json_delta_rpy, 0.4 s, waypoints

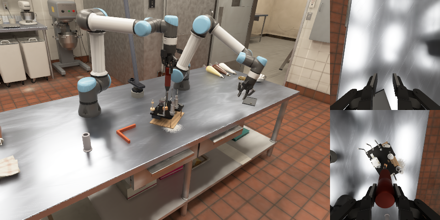R 419 -41 344, 0 -1 -100, 100 1 0, 37. L 589 542 94, -17 -25 -95, -97 -11 21, 34. Camera 1461 -911 775, -68 56 -46, 62 79 4

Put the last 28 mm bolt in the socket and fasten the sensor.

{"right": {"position": {"x": -0.1, "y": 0.2, "z": 1.4}, "rotation": {"roll": -0.1, "pitch": -0.1, "yaw": 0.0}, "grip": 0.00}, "left": {"position": {"x": 18.6, "y": 117.0, "z": -18.8}, "rotation": {"roll": 15.1, "pitch": -9.7, "yaw": 19.2}}}
